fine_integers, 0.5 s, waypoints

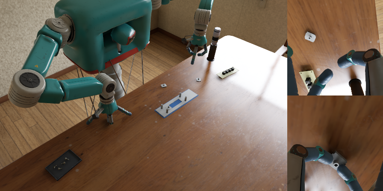R 296 -241 4, 0 0 -100, -89 46 0, 14, tips 0 -14 111, 96 0 108, 0 14 111, -94 0 110. L 341 320 119, 0 0 -100, -91 -42 0, 15, tips 0 14 111, 92 0 112, 0 -14 111, -96 0 109. Base. Camera 917 -643 816, -52 52 -67, 70 71 1
29615,-24093,418,16358,-26820,-58,1399,0,-1356,11082,9638,0,10831,0,1383,11091,-9449,0,11014,34102,31976,11927,-26409,16962,-21,1505,0,1432,11145,9205,0,11217,0,-1413,11141,-9607,0,10874,0,0,0

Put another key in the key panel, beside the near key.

29587,-24192,231,16346,-26811,-60,519,0,-925,11155,9627,0,10751,0,950,11165,-9651,0,10815,34121,31967,11913,-26414,16965,-18,1519,0,1391,11059,9626,0,10824,0,-1401,11146,-9606,0,10887,0,3,-6
